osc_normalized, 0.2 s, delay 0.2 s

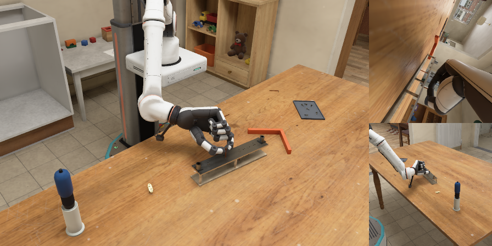R 725 -303 73, 95 -16 -27, 17 99 0, 0, tips 25 58 154, 26 74 157, 9 64 89, -14 61 79, -31 59 73. Base. Camera 1223 -973 717, -60 58 -55, 69 73 1

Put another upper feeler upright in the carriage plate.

[0.003, -0.002, -0.003, 0.000, 0.000, 0.000, 1.00, 0.000, 0.000, 0.000, 0.000, 0.000, 0.000, 0.000, 0.000, 0.000, 0.000, 0.000, 0.000, 0.000, 0.000, 0.000, 0.000, 0.000, 0.000]
